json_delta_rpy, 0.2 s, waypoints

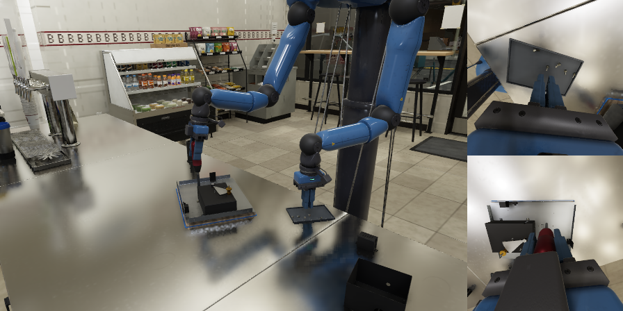R 618 -272 181, 18 -5 -98, -26 -97 0, 36. L 407 107 39, 0 1 -100, 89 -46 0, 9. Base. Camera 1241 693 597, -61 -72 -35, -76 65 -3

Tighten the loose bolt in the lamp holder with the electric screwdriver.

{"right": {"position": {"x": -0.1, "y": -0.2, "z": -3.9}, "rotation": {"roll": 0.1, "pitch": 0.1, "yaw": 0.0}, "grip": 0.00}, "left": {"position": {"x": 0.6, "y": -0.2, "z": -0.3}, "grip": 0.10}, "base": {"forward": 0.1, "left": 0.0, "turn_left": 0.0}}
